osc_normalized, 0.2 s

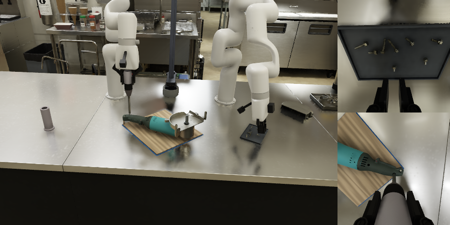R 384 -183 241, 18 1 -98, 0 -100 -1, 37. L 436 442 52, 13 21 -97, -86 51 0, 15. Camera 1468 48 674, -88 -3 -48, -5 100 3

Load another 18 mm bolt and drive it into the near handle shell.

[0.001, 0.000, -0.030, 0.000, 0.000, 0.000, 1.00, 0.000, 0.000, 0.000, 0.000, 0.000, 0.000, 0.66]
